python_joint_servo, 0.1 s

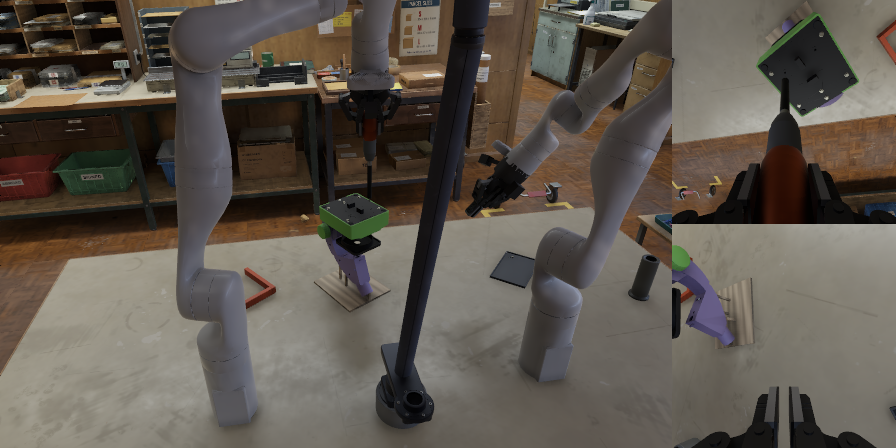R joints -64 25 -49 118 -24 51 50, 399 -295 216, 11 60 -79, 33 -78 -54, 7. L joints 18 18 -56 67 32 91 122, 384 -14 463, 33 -7 -94, 18 98 -1, 34. Camera -644 199 813, 86 -11 -50, -14 -99 -3
right.servo_j([-1.112, 0.432, -0.863, 2.066, -0.420, 0.898, 0.873])
right.gripper.move(0.007)
left.servo_j([0.317, 0.319, -0.985, 1.174, 0.557, 1.591, 2.133])
left.gripper.move(0.034)

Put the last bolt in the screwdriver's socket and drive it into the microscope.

right.servo_j([-1.036, 0.435, -0.751, 2.043, -0.398, 0.892, 0.662])
right.gripper.move(0.008)
left.servo_j([0.316, 0.317, -0.985, 1.173, 0.556, 1.592, 2.135])
left.gripper.move(0.000)
